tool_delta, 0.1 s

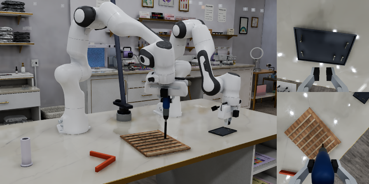R 137 270 1325, 10 93 34, 96 0 -28, 34. L 518 448 1568, -5 100 -1, 69 4 72, 14. Camera 509, 0 17 98, 100 -1 0

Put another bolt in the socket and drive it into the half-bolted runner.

R500500499500500500466 L490526515496498509500
